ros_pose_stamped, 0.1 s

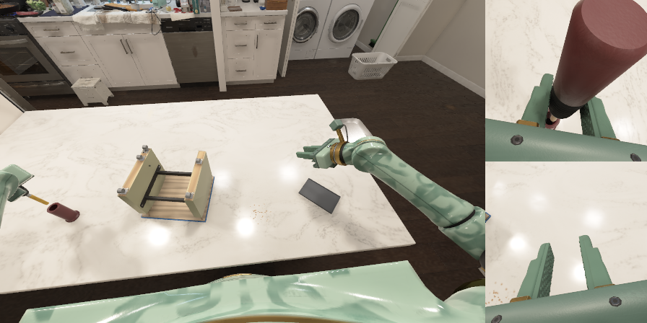R 496 -267 209, 64 43 -64, 56 -83 1, 30. L 437 639 235, 43 65 -63, 84 -54 1, 29. Base. Camera 118 -7 679, 60 -6 -79, -11 -99 0
right_pose: {position: {x: 0.4960, y: -0.2667, z: 0.2087}, orientation: {x: -0.864, y: -0.269, z: -0.407, w: 0.123}}
right_gripper: {position: 0.0296}
left_pose: {position: {x: 0.4369, y: 0.6394, z: 0.2354}, orientation: {x: -0.792, y: -0.432, z: -0.380, w: 0.203}}
left_gripper: {position: 0.0294}
base: {forward: 0.0000, left: 0.0000, turn_left: 0.000}

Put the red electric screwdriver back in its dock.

right_pose: {position: {x: 0.4958, y: -0.2671, z: 0.2087}, orientation: {x: -0.864, y: -0.269, z: -0.408, w: 0.123}}
left_pose: {position: {x: 0.4351, y: 0.6435, z: 0.2260}, orientation: {x: -0.784, y: -0.448, z: -0.372, w: 0.213}}
left_gripper: {position: 0.0002}
